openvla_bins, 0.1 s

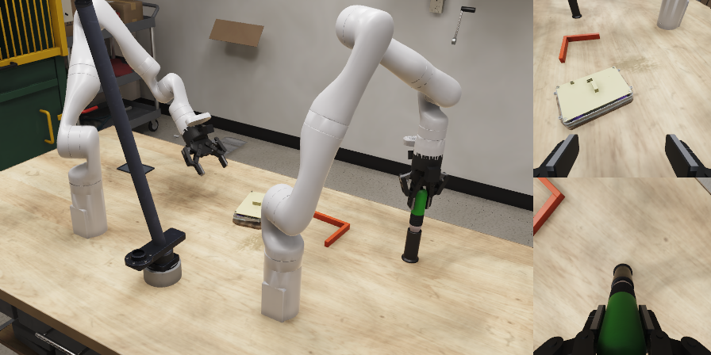R 413 62 1522, -4 89 45, 99 -4 15, 35. L -171 -31 1800, 50 85 -18, -73 29 -62, 85. Camera 917, 2 -89 -45

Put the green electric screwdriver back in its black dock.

128 128 128 128 128 128 77 128 128 128 128 128 128 255
